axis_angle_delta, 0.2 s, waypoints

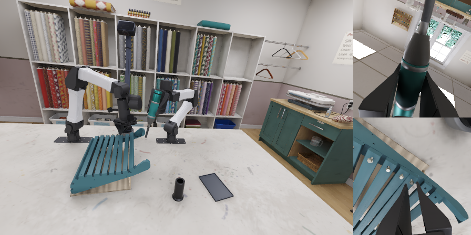R 165 -5 117, 5 11 -99, -80 60 2, 16. L 304 157 295, 94 -33 8, 33 93 -16, 37. Camera 990 135 556, -91 18 -37, 15 98 11

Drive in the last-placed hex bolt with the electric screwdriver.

right position: 0.0 0.0 -0.6; rotation: -0.93 0.37 0.00 1.2
left position: 0.0 0.0 0.0; rotation: 0.16 -0.51 -0.85 0.5; gripper: 2.8
